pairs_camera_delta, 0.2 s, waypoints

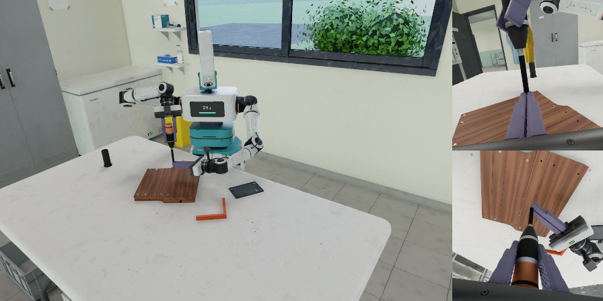R -272 -53 1574, 10 99 -12, 99 -9 9, 36. L -258 69 1639, -91 -3 42, 39 -42 82, 1. Base. Camera 875, -4 -90 -44

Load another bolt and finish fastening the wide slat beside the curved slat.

R: position x=+1 y=+2 z=+1 rotation rx=+0.2 ry=+0.0 rz=+0.2 grip=-36 | L: position x=+0 y=-3 z=-1 rotation rx=+0.1 ry=-0.2 rz=+0.4 grip=-1 | base forward=+0 left=+0 turn_left=+0.0
